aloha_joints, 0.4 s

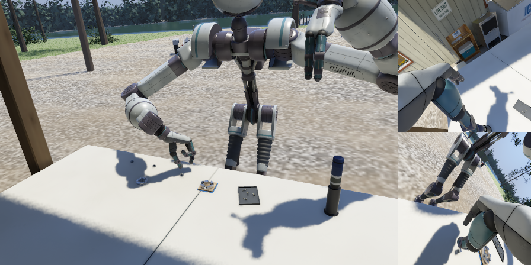R joints 59 54 -55 115 99 -80 -105, 482 -152 47, 15 27 -95, -83 55 3, 21, tips 21 28 153, 23 85 154, 9 55 93. L joints 81 64 -17 123 72 -107 39, 591 377 508, 0 0 -100, -100 0 0, 119, tips 21 14 152, 30 -130 154, 6 -130 154. Torso joints 470. Base. Camera 1448 436 675, -81 -43 -39, -43 90 -8
[1.411, 1.121, -0.291, 2.151, 1.253, -1.868, 0.674, 1.00, 0.021, 0.014, 0.152, 0.030, -0.130, 0.154, 0.006, -0.130, 0.154, 1.028, 0.945, -0.954, 2.005, 1.731, -1.391, -1.837, 0.18, 0.021, 0.028, 0.153, 0.023, 0.085, 0.154, 0.009, 0.055, 0.093, 0.470, 0.000, 0.000, 0.000]

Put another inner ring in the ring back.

[1.405, 1.121, -0.290, 2.149, 1.252, -1.863, 0.673, 1.00, 0.021, 0.014, 0.152, 0.030, -0.130, 0.154, 0.006, -0.130, 0.154, 1.235, 0.758, -1.116, 1.820, 1.752, -1.773, -1.889, 0.05, 0.022, 0.037, 0.151, 0.024, 0.072, 0.152, 0.009, 0.054, 0.089, 0.471, 0.000, 0.000, 0.000]
